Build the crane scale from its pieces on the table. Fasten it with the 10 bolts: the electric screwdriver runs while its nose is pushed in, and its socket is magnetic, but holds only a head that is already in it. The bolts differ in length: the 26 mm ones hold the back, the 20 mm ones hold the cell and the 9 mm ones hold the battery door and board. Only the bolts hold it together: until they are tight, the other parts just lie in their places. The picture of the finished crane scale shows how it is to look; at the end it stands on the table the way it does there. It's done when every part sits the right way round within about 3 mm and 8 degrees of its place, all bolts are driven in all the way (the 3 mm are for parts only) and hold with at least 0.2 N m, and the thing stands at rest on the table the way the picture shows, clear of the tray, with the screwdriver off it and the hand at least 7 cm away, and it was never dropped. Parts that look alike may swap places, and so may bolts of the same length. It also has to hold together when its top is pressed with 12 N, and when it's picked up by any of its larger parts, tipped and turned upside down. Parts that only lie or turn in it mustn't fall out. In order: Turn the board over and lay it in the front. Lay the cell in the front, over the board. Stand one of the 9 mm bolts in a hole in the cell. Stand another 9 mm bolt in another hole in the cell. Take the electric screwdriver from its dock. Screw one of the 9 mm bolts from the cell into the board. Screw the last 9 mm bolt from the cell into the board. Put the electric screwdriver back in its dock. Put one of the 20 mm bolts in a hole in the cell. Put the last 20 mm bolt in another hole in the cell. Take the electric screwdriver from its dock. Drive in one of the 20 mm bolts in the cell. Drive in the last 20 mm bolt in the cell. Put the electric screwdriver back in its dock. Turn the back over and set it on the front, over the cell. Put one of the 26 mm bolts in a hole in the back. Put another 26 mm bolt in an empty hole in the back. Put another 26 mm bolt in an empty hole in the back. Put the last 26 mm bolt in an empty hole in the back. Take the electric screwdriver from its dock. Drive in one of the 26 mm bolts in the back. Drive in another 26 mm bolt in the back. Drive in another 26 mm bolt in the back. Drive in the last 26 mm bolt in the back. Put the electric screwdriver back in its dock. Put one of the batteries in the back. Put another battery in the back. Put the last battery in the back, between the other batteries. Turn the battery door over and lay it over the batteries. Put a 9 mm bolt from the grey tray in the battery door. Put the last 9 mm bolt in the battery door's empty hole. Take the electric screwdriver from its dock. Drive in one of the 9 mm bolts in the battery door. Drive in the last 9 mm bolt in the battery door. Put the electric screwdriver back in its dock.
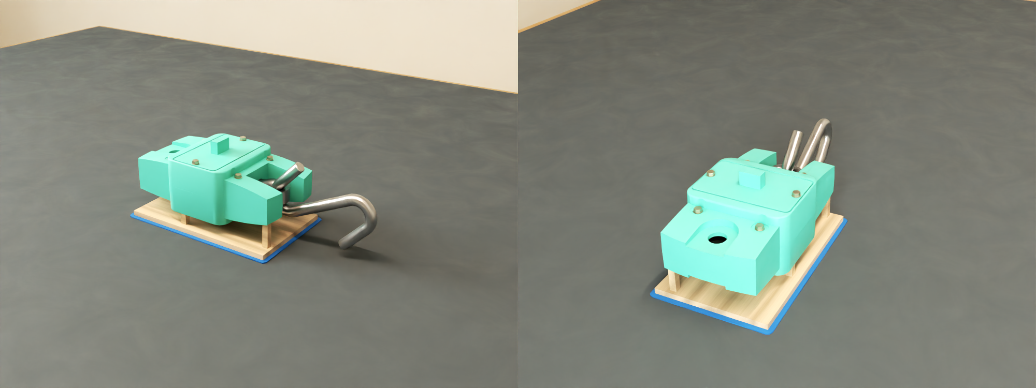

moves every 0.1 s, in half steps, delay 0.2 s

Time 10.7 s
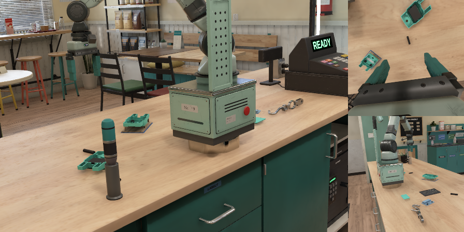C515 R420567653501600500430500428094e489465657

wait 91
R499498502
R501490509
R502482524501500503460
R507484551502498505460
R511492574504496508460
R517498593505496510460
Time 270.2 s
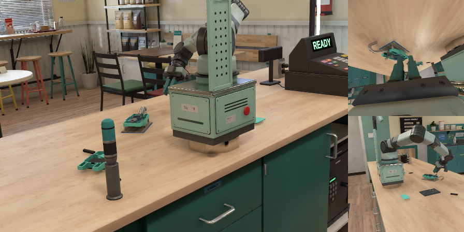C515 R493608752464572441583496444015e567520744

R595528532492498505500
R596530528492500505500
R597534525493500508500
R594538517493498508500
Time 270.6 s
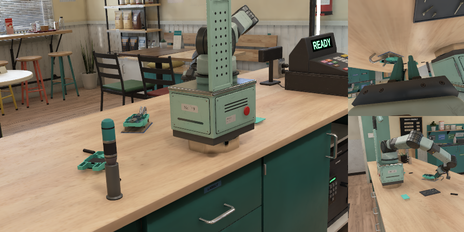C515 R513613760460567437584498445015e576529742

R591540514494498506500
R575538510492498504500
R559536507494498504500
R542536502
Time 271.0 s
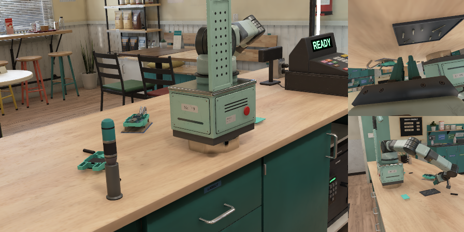C515 R533622764457561433584500446015e583540740

R523534500
R508528501500500500500
R502520501
R500510500
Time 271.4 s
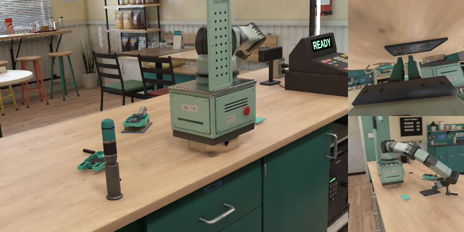C515 R541629765456558432584500446015e583548740

R500504500
hold
hold
hold
hold
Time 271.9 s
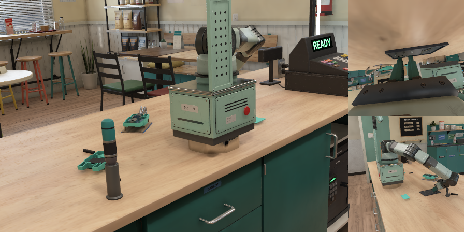C515 R541631765456558432584500446015e583550740

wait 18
R500500500500500500496
hold
hold
R500500500500500500506
R499502502500500500515
R499506502
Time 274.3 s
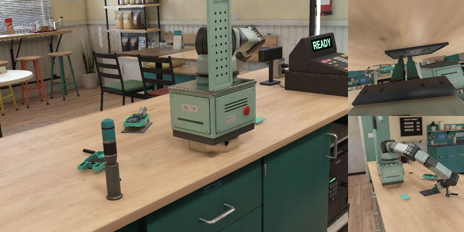C515 R541631765456558432584500446011e583550740

R498510499
R498510499498500499492
R500508500
R500508500500500500500
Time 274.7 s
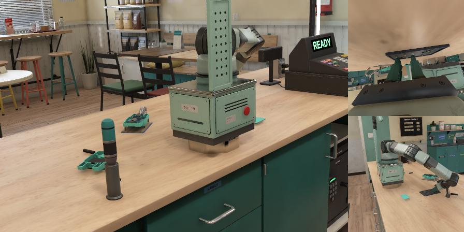C515 R541632765456558432584500446026e582551740

R500506500
R500504500
R500504500
R500506500
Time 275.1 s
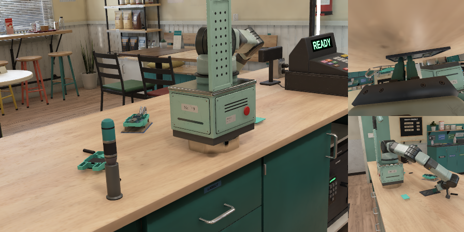C515 R541634765456558431584500446011e581552740

R500500500
hold
hold
hold
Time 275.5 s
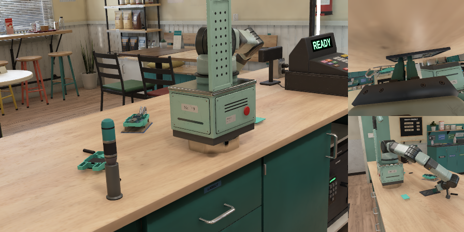C515 R541634765456558431584500446011e581553740

hold
hold
hold
R500500500500500500489
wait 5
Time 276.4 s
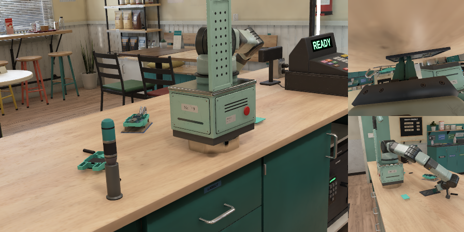C515 R541634765456558431584500446006e581553740

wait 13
R500492500
R497480501
R490464498501500496500
R477450492502502490500
R459448485505506481500
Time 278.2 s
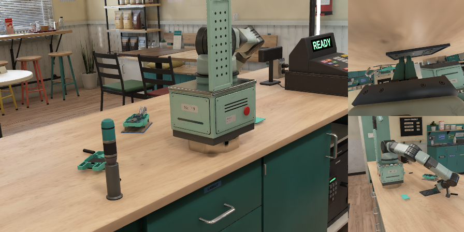C515 R540631765457558431584499446006e582551740

R442456477508508471500
R432464471508510467500
R431472468510512467500
R432478471510512467500
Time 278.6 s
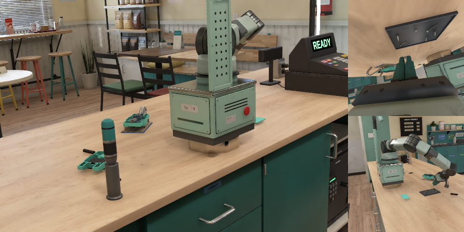C515 R530621761465568436581488443006e582535740

R432480471510512467500
R431482468512514468500
R434486470513514471500
R432488469513514469500
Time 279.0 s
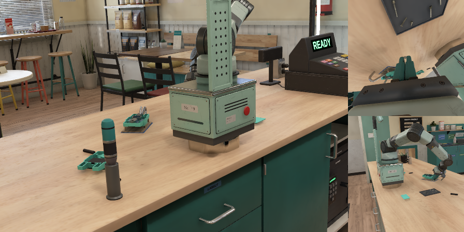C515 R515616754478580444570473434006e571517742

R432490469513514469500e413448498
R431490468515514469500
R432490469515514471500
R437492469515516471500
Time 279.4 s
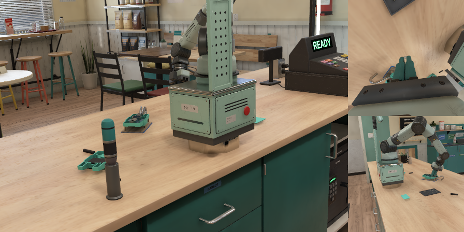C515 R501614747492589454556466424006e554504742

R436492466517516472500
R438492465518516473500
R436492464518516473500
R438494465518516473500
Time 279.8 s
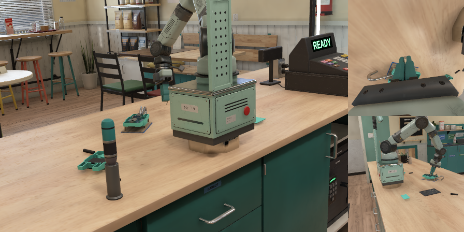C515 R487612740507594466539466415006e532495738

R436492464518516473500
R433494461520516473500
R435494462522516476500
R435496462522516476500
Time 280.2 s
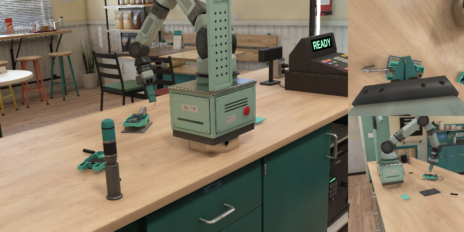C515 R473611732523595477522472406006e509491729

R437500462522516476500
R443506464523514478500
R448510466522512480500
R453520470519512482500
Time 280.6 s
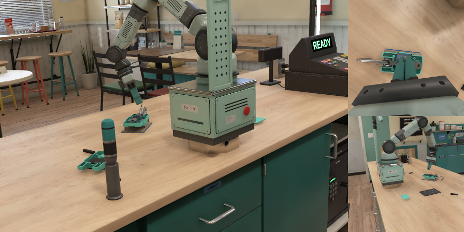C515 R460611724538592489506486401006e488492718

R459530477516510485500
R474536484512506491500
R488536493
R496530499
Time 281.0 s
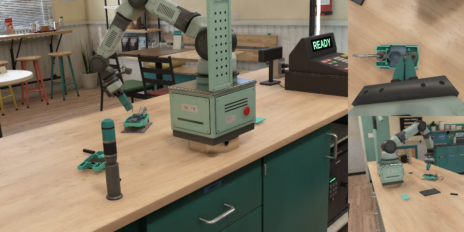C515 R450615718549587498497499400006e473500709

R500520500500500500500
R500510500
hold
hold
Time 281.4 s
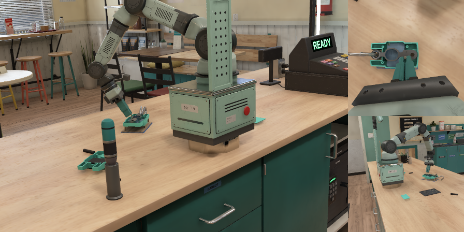C515 R450621717549587499497500400006e470505708

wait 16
R500502500
R500504500
R500506500
R500506500
R500504500
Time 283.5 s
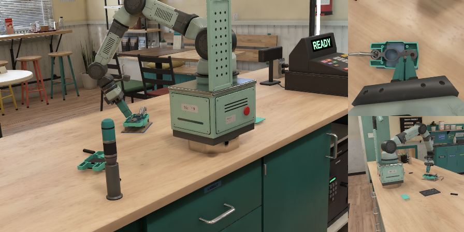C515 R450622718549587499497500400006e470506708

R500502500
R500502500
hold
R501502498
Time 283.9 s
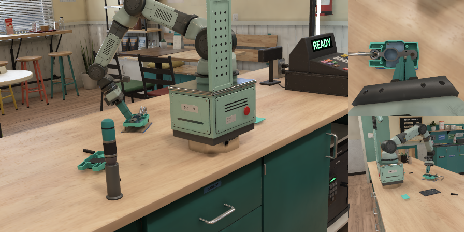C515 R450622717549587499497500400006e469507708

R501502498
R502504501
hold
hold
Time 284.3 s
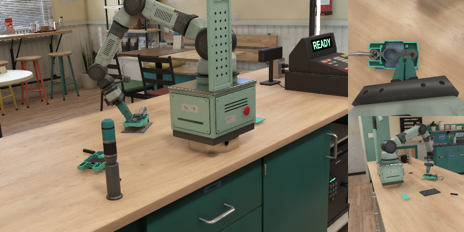C515 R450623717549587499497501400006e469507708

R499502502
hold
R500502500
R500502500
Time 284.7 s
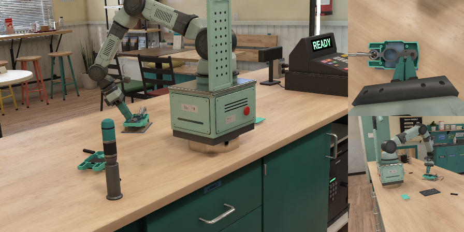C515 R450623717549587499497500400006e469507708

R500504500
hold
hold
hold
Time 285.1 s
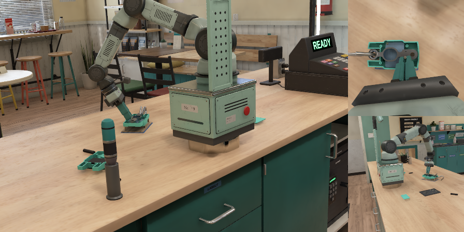C515 R450624718549587499497500400006e469508708

hold
hold
Re484494473
hold
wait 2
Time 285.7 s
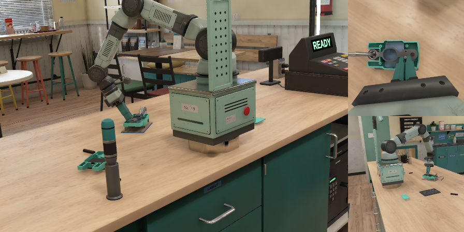C515 R450624717549587499497500400006e468507706

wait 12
R500502500
R498504499
R498504499
R501504498
R501504498
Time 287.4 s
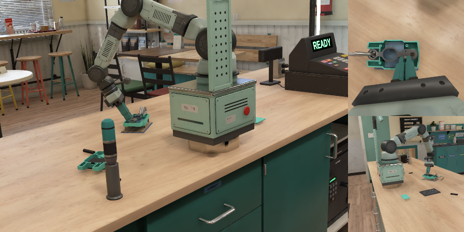C515 R450624718549587499497500400006e467507705

hold
R498502499
R500502500
R500502500
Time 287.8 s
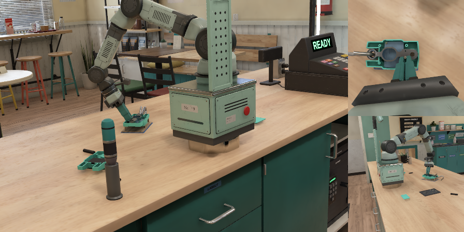C515 R450625717549587499497501400006e466508705

hold
R500502500
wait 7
Re491500484
hold
hold
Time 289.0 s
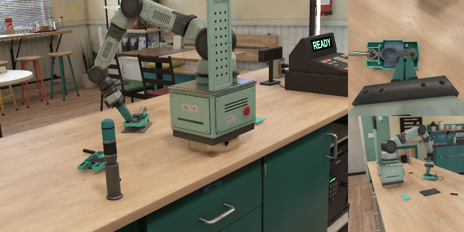C515 R450625717550587499497500400006e466508705

hold
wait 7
R500502500500502500515
R500502500500502500505
hold
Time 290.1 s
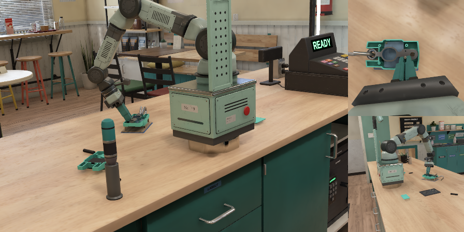C515 R450625717550587499497500400006e465508703

hold
hold
hold
hold
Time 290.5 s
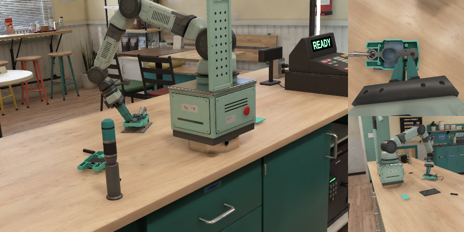C515 R450625717550587498496500400011e465508703

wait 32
R500496500
R500488500
R500472500
R499454502
R517448512499500497516
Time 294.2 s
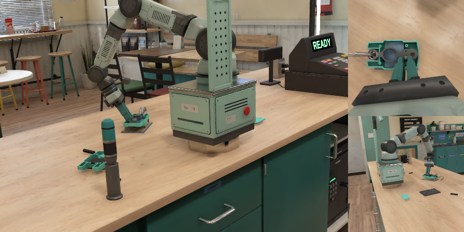C515 R450624717550587498496500400011e466507703

R549452529499500491500
R576464543498500487500
R587482547499500485500
R593494549500500483500
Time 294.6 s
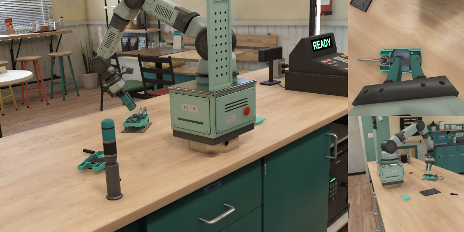C515 R456613722553585498496500400027e470499703

R592500551498502482500
R592504552498502482500
R592506551500502483500
R590508545500500483500
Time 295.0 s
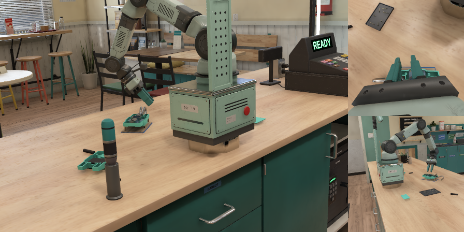C515 R476612733563578497495499400027e475497709

R592508546499500485500
R594510547499500485500
R597516548500500483500
R592520546500500483500
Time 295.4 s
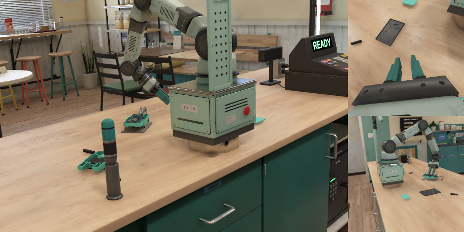C515 R493614741570571496495499400027e479500715

R591522544499502485500
R585524541499502485500
R582528538501500485500
R569530532500500487500
